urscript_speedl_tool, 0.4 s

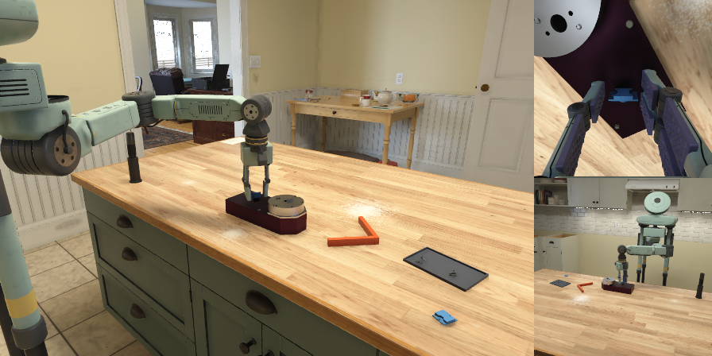R -34 382 1014, -2 100 9, -97 0 -24, 40. Base. Camera 1222, 0 32 95, 100 1 0

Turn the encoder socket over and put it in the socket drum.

speedl(in_tool([0.000, 0.001, 0.000, 0.00, 0.00, 0.00]), a=5)
rq_move(255)
set_base([0.000, 0.000, 0.000])
